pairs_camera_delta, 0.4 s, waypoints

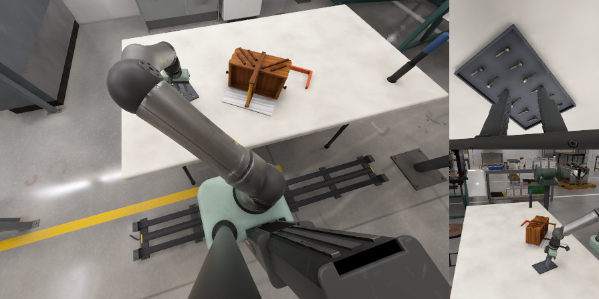R -219 -318 778, 0 17 99, -100 -1 0, 31. Base. Camera 622, 0 -40 -91

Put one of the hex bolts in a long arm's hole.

position x=-1 y=+9 z=-8 rotation rx=+11.8 ry=+13.5 rz=+22.7 grip=-18 | base forward=+0 left=+0 turn_left=+0.0
